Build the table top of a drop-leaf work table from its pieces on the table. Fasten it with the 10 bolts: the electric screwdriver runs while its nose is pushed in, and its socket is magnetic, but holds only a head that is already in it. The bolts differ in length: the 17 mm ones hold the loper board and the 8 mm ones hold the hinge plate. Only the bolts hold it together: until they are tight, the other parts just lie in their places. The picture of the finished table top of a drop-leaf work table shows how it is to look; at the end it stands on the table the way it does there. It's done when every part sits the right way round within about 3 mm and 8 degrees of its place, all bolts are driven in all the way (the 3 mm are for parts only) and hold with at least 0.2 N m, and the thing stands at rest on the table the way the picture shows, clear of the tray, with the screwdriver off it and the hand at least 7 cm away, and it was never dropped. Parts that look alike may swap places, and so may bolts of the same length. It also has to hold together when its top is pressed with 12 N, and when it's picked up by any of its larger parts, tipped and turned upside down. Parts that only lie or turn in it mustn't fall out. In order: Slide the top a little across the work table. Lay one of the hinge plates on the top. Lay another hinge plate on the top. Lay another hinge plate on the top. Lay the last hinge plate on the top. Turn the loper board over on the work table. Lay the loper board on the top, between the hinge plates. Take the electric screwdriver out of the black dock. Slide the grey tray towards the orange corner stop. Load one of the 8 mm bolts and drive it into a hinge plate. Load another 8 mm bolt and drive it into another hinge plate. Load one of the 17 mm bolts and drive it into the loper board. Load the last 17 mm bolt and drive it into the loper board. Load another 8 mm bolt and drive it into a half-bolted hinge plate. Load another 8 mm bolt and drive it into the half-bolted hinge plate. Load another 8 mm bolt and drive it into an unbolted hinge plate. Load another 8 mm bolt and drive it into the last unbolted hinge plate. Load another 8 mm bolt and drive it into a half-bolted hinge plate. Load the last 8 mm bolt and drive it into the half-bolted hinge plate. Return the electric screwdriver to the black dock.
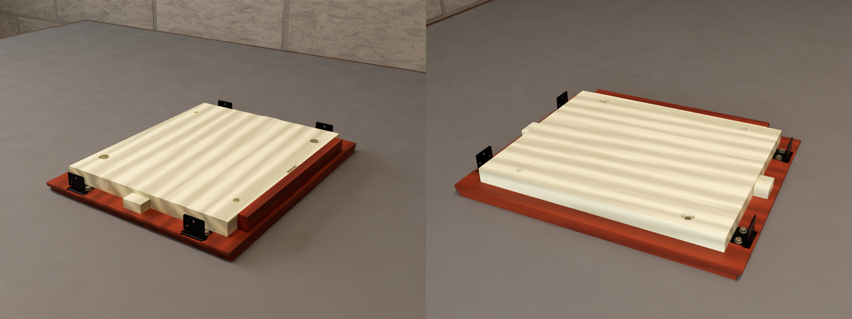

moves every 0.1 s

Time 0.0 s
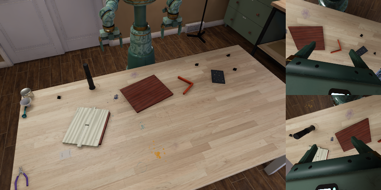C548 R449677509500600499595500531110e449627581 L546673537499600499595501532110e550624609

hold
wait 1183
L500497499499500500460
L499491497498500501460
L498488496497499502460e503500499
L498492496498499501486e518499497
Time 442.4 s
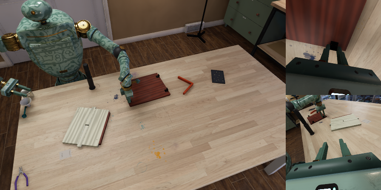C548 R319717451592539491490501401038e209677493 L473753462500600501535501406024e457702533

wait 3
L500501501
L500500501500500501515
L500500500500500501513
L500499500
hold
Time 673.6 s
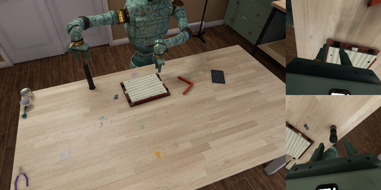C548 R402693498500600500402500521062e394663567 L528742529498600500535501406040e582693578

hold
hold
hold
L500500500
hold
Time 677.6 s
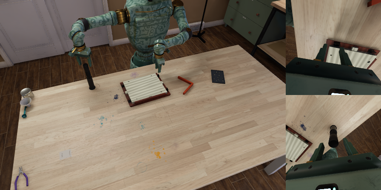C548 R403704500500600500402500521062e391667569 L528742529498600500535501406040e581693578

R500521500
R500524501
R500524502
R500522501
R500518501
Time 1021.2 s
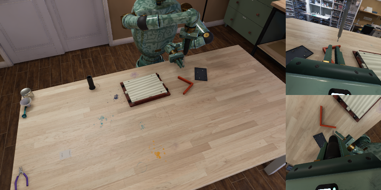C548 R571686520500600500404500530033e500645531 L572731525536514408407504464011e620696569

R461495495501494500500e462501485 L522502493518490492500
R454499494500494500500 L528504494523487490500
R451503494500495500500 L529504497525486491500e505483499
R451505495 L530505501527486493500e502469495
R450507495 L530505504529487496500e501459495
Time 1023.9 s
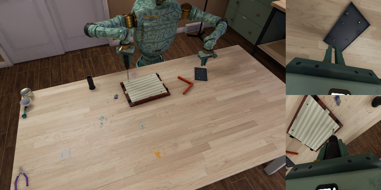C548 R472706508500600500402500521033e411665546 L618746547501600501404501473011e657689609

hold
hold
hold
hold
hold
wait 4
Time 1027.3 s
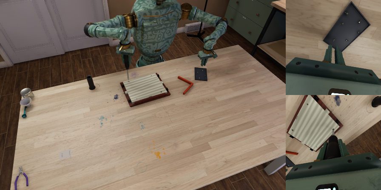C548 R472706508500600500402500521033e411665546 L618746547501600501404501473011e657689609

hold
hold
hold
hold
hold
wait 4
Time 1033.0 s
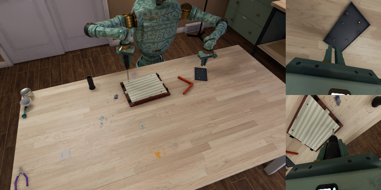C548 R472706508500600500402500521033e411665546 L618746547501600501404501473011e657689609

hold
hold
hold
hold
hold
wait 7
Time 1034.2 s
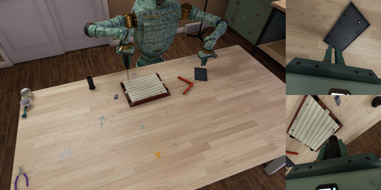C548 R472706508500600500402500521033e411665546 L618746547501600501404501473011e657689609

hold
hold
hold
hold
hold
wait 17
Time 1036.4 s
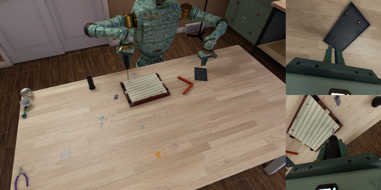C548 R472706508500600500402500521033e411665546 L618746547501600501404501473011e657689609

hold
hold
hold
hold
hold
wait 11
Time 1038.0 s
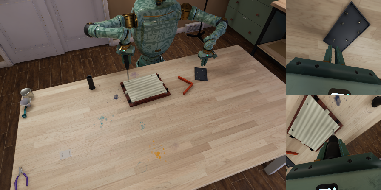C548 R472706508500600500402500521033e411665546 L618746547501600501404501473011e657689609

hold
hold
hold
hold
hold
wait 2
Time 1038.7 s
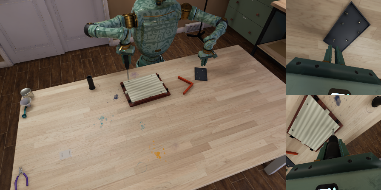C548 R472706508500600500402500521033e411665546 L618746547501600501404501473011e657689609

hold
hold
hold
hold
hold
hold
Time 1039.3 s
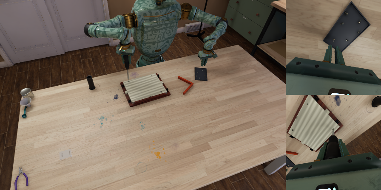C548 R472706508500600500402500521033e411665546 L618746547501600501404501473011e657689609

hold
hold
hold
R500500501 L500502501500500500503
R500504501 L500506501
R500507500 L500511501500500500495
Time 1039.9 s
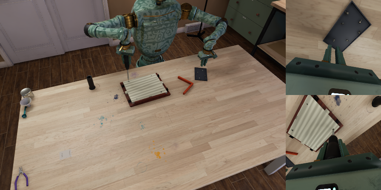C548 R472707508500600500402500521033e411665546 L618747547501600501404501474014e657690609

R500509500 L500516501
R500508500 L500517501500499500500
R500505501 L500515501
R500502501 L500511501
R500501501 L500508500
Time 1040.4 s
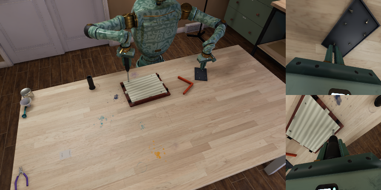C548 R472711508500600500402500521033e411667547 L618755547501600502404501473008e656694609

R500500500 L500505500
R500500500 L500503501
L500501501499500500503
L500500501499500500503
L500500500500500500496
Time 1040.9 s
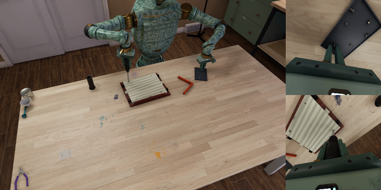C548 R472712508500600500402500521033e411667546 L618757547501600501404501473011e656695610

L500500499
R499499501 L500500498
R500500501 L500499498
L501499498
R500500500 L501501500
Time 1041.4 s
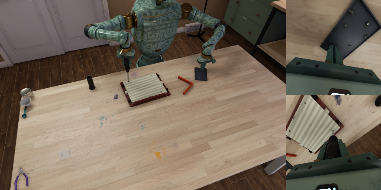C548 R472712508500600500402500521033e411667547 L618757546500600501404501473004e655695609

R500500500
L500501502
hold
hold
L500501501500500500495
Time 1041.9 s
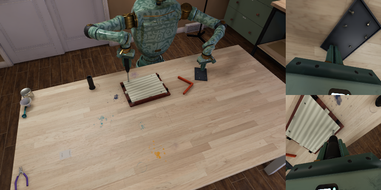C548 R472713507500600500402500521033e411667546 L618757546501600501404501473003e655695609

hold
R500498501
hold
hold
hold
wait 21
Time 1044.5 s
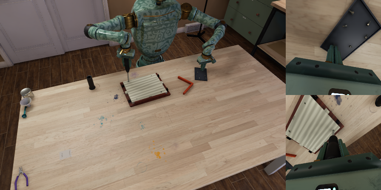C548 R472713508500600500402500521033e411667547 L618757546501600501404501473002e655695609

hold
hold
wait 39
R500500501 L499499501
R500501501 L499495501
R500502501 L497489499499500499500
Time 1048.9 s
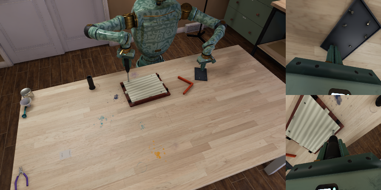C548 R472713508500600500402500521033e410667547 L618756546501600501404501473002e655695609

R499502501 L494484497496501497500
R499501501 L485482492491502494500
R500500501 L475482485485504491500
R500501500 L466484479480506490500
L462485477477507491500
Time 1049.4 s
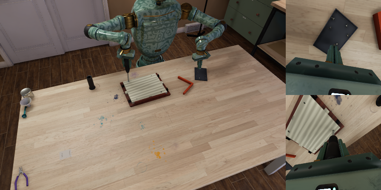C548 R472714508500600500402500521033e410668547 L608748540512597480403508477002e653694603

L459485476474508492500
R501501500 L457485476472509494500
L456485475471511497500
R500501501 L454484475470513499500
L453484476470514501500
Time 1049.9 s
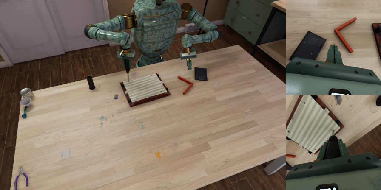C548 R472714508500600500402500521033e411667546 L585740527513574434401508490002e645703594

R499501502 L452484477470515503500
R499501501 L454485480471515505500
L457487482473515506500
R499501500 L464490486478514505500
L474494491484510504500e494504498
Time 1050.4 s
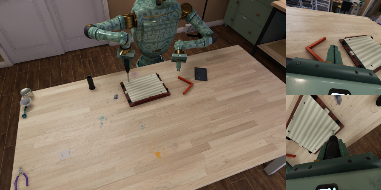C548 R472714508501600500402501521033e410668547 L562732517488534407401501514002e638713592

L486497495491506502500
L494499498496503501500
R500502501 L499500499
hold
hold
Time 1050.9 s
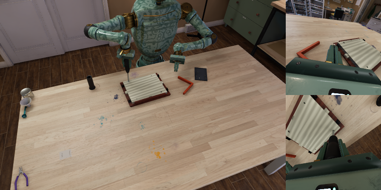C548 R472714508501600500402501521033e410667547 L558731515482525405402500519002e637713592

hold
R500501500
hold
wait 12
R500502501
R500503501
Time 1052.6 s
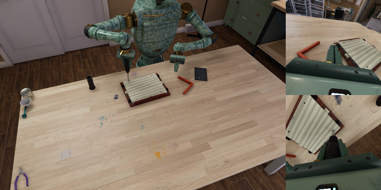C548 R472714508500600500402500521033e410667547 L558731515482525405402500519002e637713592

hold
R500502500
R500503500
hold
hold
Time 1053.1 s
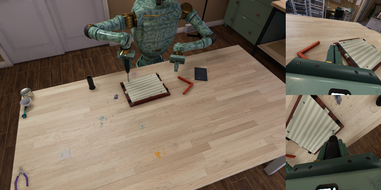C548 R472715508500600500402500521033e411667546 L558731515482525405402500519002e637713592

R499502501
hold
R499503500
hold
R500503500
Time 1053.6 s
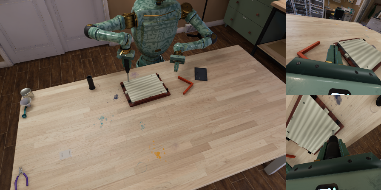C548 R472715508500600500402500521033e410668547 L558731515482525405402500519002e637713592

hold
hold
hold
hold
Re500514498
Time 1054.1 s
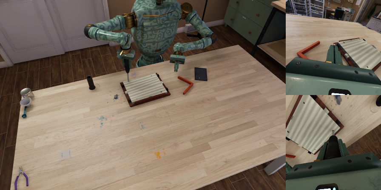C548 R472715508500600500402500521033e410668547 L558731515482525405402500519002e637713592

Le500501500
Re500507500
hold
hold
R500503500
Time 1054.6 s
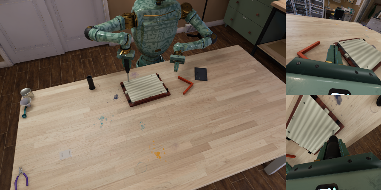C548 R472715508500600499402500521033e410671546 L558731515482525405402500519002e637713592

hold
R500503501
hold
hold
hold
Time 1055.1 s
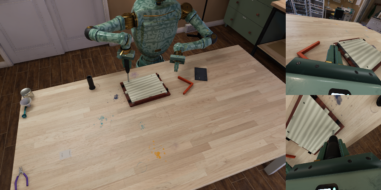C548 R472715508500600499402500521033e410671546 L558731515482525405402500519002e637713592

R500503501
hold
hold
hold
R500503501
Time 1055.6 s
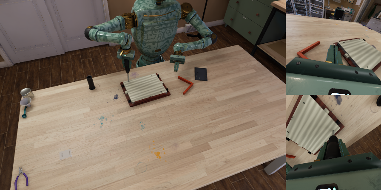C548 R472715508500600499402500521033e410671546 L558731515482525405402500519002e637713592

hold
hold
hold
R500503500
hold
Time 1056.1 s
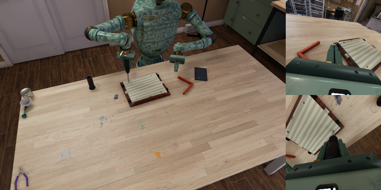C548 R472715508500600500402500521033e411671546 L558731515482525405402500519002e637713592

R500503501
hold
hold
hold
hold
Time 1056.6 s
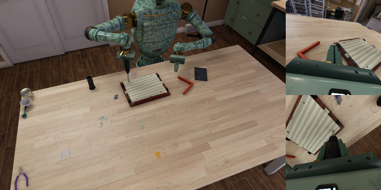C548 R472716508500600499402500521033e410671546 L558731515482525405402500519002e637713592

R500503501
hold
hold
hold
R499503500
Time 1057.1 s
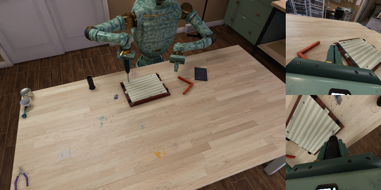C548 R472716508500600499402500521033e410671546 L558731515482525405402500519002e637713592

hold
R500503501
hold
hold
hold
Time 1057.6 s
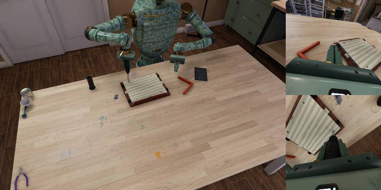C548 R472716508500600499402500521033e410671546 L558731515482525405402500519002e637713592

hold
R500503501
hold
hold
hold
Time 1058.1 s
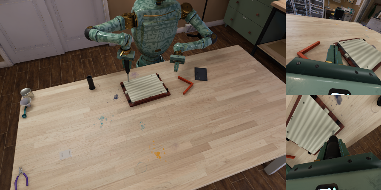C548 R472716508500600499402500521033e410671546 L558731515482525405402500519002e637713592

R500503501
hold
hold
R500503501
hold
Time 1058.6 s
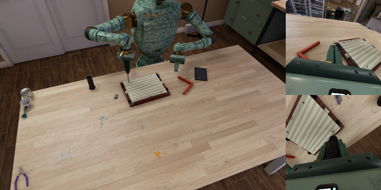C548 R472716508500600499402500521033e410671546 L558731515482525405402500519002e637713592

hold
hold
R500503501
hold
hold
